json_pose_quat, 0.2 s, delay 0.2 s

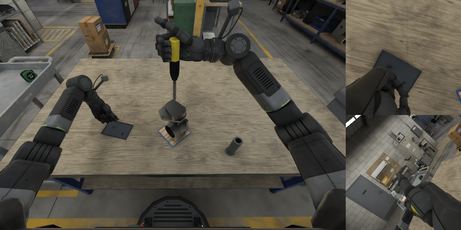R 449 48 1233, -57 82 0, 82 57 -1, 0, tips 66 95 80, 22 48 75, 5 45 76, -11 44 76, -29 47 75. L 486 274 860, -47 -71 -52, -35 -40 85, 0, tips 18 -41 106, 19 -54 108, 7 -45 63, -10 -43 56, -22 -42 51. Base. Head 0 50. Camera 79 1 1413, 63 0 -78, 0 -100 0
{"right": {"position": [0.449, 0.048, 1.233], "rotation": [0.627, -0.331, -0.625, -0.327], "gripper": 0.000, "thumb": [0.066, 0.095, 0.080], "index": [0.022, 0.048, 0.075], "middle": [0.005, 0.045, 0.076], "ring": [-0.011, 0.044, 0.076], "little": [-0.029, 0.047, 0.075]}, "left": {"position": [0.486, 0.274, 0.860], "rotation": [0.471, 0.826, -0.281, -0.126], "gripper": 0.000, "thumb": [0.018, -0.041, 0.106], "index": [0.019, -0.054, 0.108], "middle": [0.007, -0.045, 0.063], "ring": [-0.010, -0.043, 0.056], "little": [-0.022, -0.042, 0.051]}, "base": [0.000, 0.000, 0.000], "head": [0.000, 0.871]}

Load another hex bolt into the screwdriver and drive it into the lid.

{"right": {"rotation": [0.625, -0.331, -0.627, -0.326], "thumb": [0.065, 0.096, 0.079], "index": [0.022, 0.048, 0.072], "middle": [0.005, 0.045, 0.072], "ring": [-0.012, 0.045, 0.072], "little": [-0.029, 0.047, 0.074]}, "left": {"position": [0.482, 0.243, 0.875], "rotation": [0.614, 0.685, -0.389, -0.045], "thumb": [0.018, -0.045, 0.103], "index": [0.019, -0.050, 0.105], "little": [-0.021, -0.042, 0.051]}}
